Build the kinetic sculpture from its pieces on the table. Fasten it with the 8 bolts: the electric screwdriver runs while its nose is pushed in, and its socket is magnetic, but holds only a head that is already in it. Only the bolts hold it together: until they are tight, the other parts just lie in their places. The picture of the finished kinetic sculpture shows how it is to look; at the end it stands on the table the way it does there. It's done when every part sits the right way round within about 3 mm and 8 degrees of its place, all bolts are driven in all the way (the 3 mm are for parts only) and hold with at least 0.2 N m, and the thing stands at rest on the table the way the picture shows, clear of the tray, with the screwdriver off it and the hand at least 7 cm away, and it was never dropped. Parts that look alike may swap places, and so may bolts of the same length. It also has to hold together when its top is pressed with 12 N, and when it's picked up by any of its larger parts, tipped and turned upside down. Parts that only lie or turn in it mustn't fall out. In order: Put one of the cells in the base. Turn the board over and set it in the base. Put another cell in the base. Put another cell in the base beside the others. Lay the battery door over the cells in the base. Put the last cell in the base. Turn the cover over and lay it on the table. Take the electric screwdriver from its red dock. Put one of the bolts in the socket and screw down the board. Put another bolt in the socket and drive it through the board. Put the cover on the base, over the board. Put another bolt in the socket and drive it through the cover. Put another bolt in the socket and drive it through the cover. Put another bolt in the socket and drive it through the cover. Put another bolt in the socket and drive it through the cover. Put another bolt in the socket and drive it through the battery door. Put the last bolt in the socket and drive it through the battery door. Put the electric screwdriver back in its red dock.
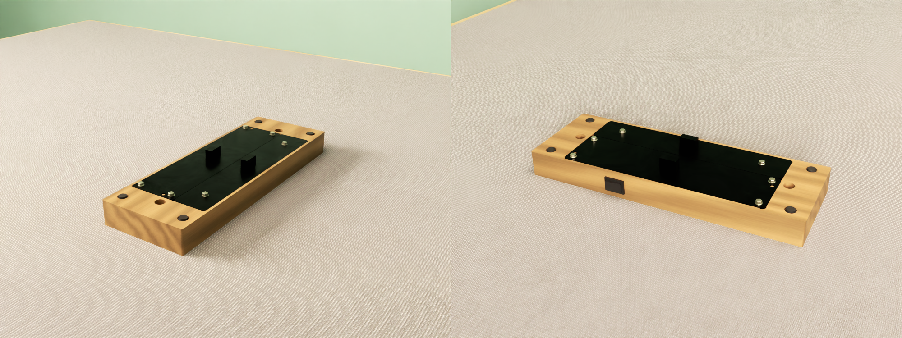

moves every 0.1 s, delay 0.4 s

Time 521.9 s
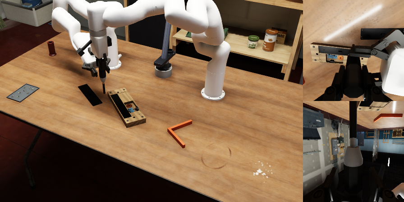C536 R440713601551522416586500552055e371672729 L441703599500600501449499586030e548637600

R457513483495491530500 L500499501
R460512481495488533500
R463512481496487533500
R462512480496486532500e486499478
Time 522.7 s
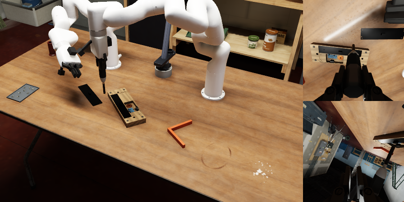C536 R408718601547542423562547563012e377684748 L441703599500600501449499586030e548637600

R460513488498480529500
R459513494499478528500
R459512499499477527500e494501484
R458513507499477525500
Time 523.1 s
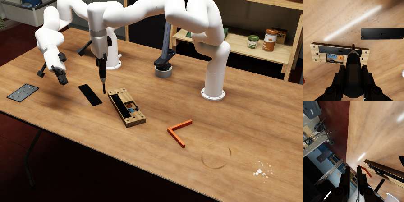C536 R393722593543559431518569570011e371684738 L441703599500600501449499586030e548637600

R460513513500475525500
R462511519501474523500
R464511523502473523500
R466510528503472522500e502497503
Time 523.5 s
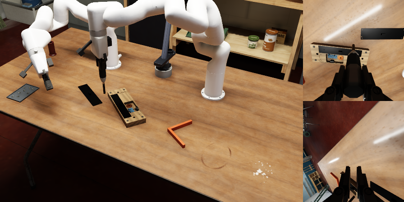C536 R375728590536573442467568566011e368684730 L441703599500600501449499586030e548637600

R469508532503471521500
R471509535504471519500
R472508536505470518500
R474507536506469517500
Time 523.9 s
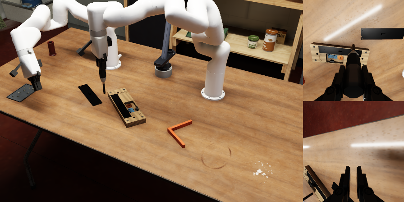C536 R359733598528585455425549545011e368683729 L441703599500600501448499586030e548637600

R474508535506469515500
R476509533507469513500e502497504
R476511533508468513500
R475513533509468512500
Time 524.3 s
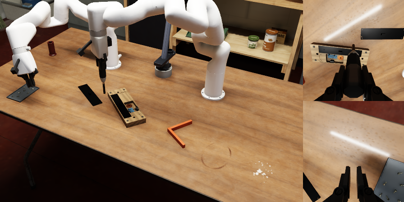C536 R347737612518593470403522508011e370681732 L441703599500600501449499586030e548637600

R475517533510468510500
R477526531508474507500
R480533527506482505500e500510506
R489532517504490502500
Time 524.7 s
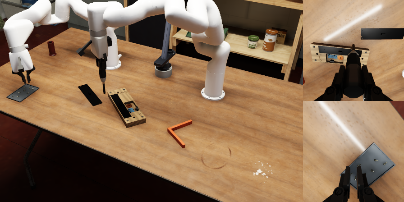C536 R336741627509599485407503464011e371679735 L441703599500600501449499586030e548637600

R498521505
R500510499
hold
R501500499
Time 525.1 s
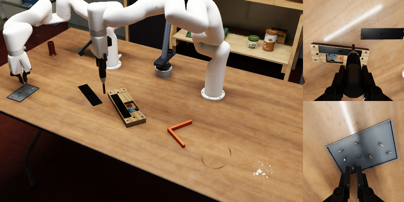C536 R327751640501600498426499432011e372680737 L441703599500600501448499586030e548637600

hold
R500500500
hold
hold
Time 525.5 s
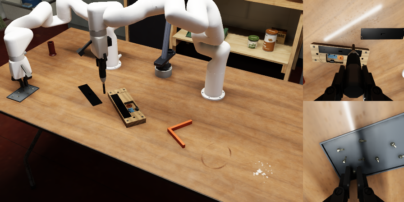C536 R326757641500600500429500430011e371682737 L441703599500600501449499586030e548637600

hold
hold
hold
hold
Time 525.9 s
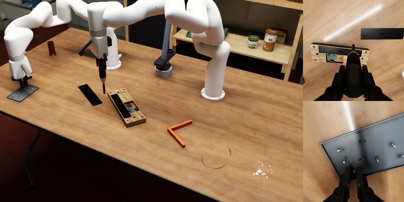C536 R326757641500600500429500430011e371682737 L441703599500600501449499586030e548637600

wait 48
R500501500
R499504500
R499507500
R499507499
R500505499500499501500
R500504500
R500502500500500500500
hold
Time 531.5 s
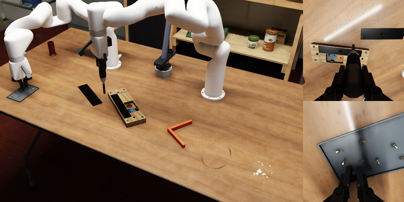C536 R326759641500600500429500430011e371682737 L441703599500600501449499586030e548637600

hold
R500500500
R500500500500500500496
hold
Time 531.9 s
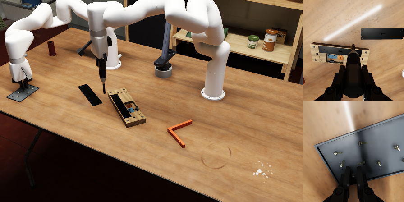C536 R326760641500600500429500430011e371683736 L441703599500600501449499586030e548637600

hold
hold
R502500500
R504500498
R507500497500500500497
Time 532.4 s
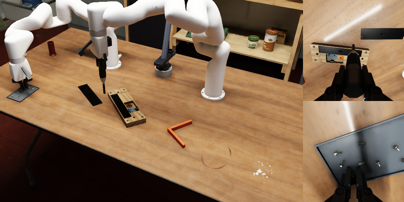C536 R326760641500600500429500430007e371683736 L441703599500600501449499586030e548637600

R508500496
R508500496
R508500495
R506500496500500500505
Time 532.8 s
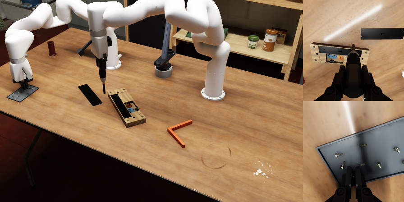C536 R327760641500600500429500430007e371683736 L441703599500600501449499586030e548637600

R503500498
hold
hold
R501499501
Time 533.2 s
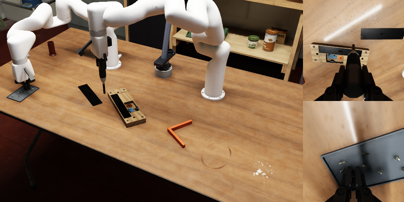C536 R330760639500600500429500430006e371683736 L441703599500600501449499586030e548637600

R501496500
R498494503501500501500
R493494507502500502500
R490496510502500502500e502499503
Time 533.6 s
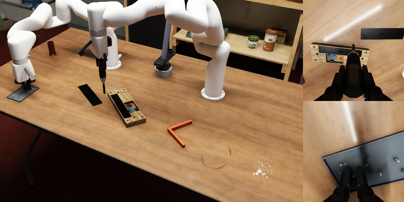C536 R330760638500600500429500430011e371682736 L441703599500600501449499586030e548637600

R490498509502500502500
R493500507502500502500
hold
hold
